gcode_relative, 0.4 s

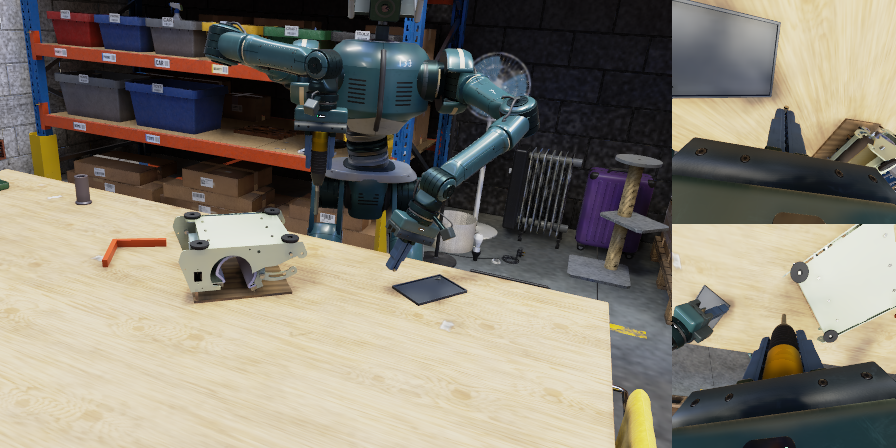R 488 -153 279, 0 -1 -100, 0 -100 1, 35. L 523 28 62, 4 -39 -92, 45 -82 36, 2. Base. Camera 1680 -133 579, -94 2 -35, 0 100 6

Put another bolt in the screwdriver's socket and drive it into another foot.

T1 G91 G1 X-27.2 Y18.4 Z-3.5 A0.0 B0.0 C0.0 S0.1
T2 G91 G1 X-14.8 Y-27.5 Z16.1 A-8.3 B-16.4 C-22.0 S0.0
